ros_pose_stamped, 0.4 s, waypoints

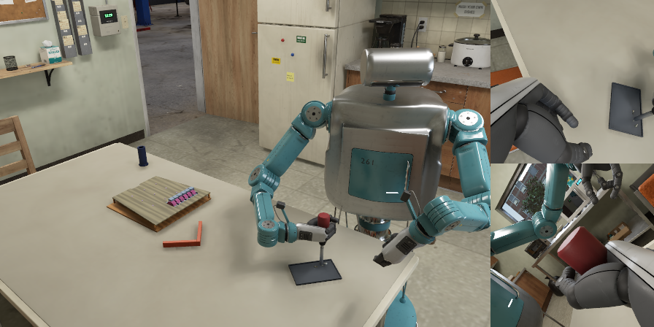R 343 -118 144, -86 50 0, 50 86 -6, 0, tips 35 65 102, 20 39 66, 5 39 65. L 510 35 178, -66 -34 -68, -74 44 50, 14, tips 15 -26 124, 15 -68 125, 7 -44 74. Base. Camera 1509 14 899, -85 -31 -43, -34 94 -3
right_pose: {position: {x: 0.3426, y: -0.1182, z: 0.1436}, orientation: {x: -0.206, y: -0.676, z: -0.163, w: 0.689}}
right_gripper: {position: 0.0000}
right_thumb: {thumb_x: 0.0349, thumb_y: 0.0648, thumb_z: 0.1024}
right_index: {index_x: 0.0201, index_y: 0.0390, index_z: 0.0660}
right_middle: {middle_x: 0.0053, middle_y: 0.0390, middle_z: 0.0651}
left_pose: {position: {x: 0.5104, y: 0.0348, z: 0.1784}, orientation: {x: 0.527, y: -0.749, z: -0.056, w: 0.399}}
left_gripper: {position: 0.0144}
left_thumb: {thumb_x: 0.0150, thumb_y: -0.0262, thumb_z: 0.1243}
left_index: {index_x: 0.0151, index_y: -0.0677, index_z: 0.1249}
left_middle: {middle_x: 0.0065, middle_y: -0.0436, middle_z: 0.0740}
base: {forward: 0.0000, left: 0.0000, turn_left: 0.000}

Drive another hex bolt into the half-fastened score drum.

right_pose: {position: {x: 0.3434, y: -0.1180, z: 0.1418}, orientation: {x: -0.206, y: -0.679, z: -0.162, w: 0.686}}
right_thumb: {thumb_x: 0.0343, thumb_y: 0.0661, thumb_z: 0.1017}
right_index: {index_x: 0.0220, index_y: 0.0480, index_z: 0.0579}
right_middle: {middle_x: 0.0054, middle_y: 0.0471, middle_z: 0.0572}
left_pose: {position: {x: 0.5103, y: 0.0348, z: 0.1785}, orientation: {x: 0.527, y: -0.749, z: -0.056, w: 0.399}}
left_gripper: {position: 0.0142}
left_thumb: {thumb_x: 0.0152, thumb_y: -0.0267, thumb_z: 0.1243}
left_index: {index_x: 0.0151, index_y: -0.0676, index_z: 0.1249}
left_middle: {middle_x: 0.0065, middle_y: -0.0436, middle_z: 0.0741}
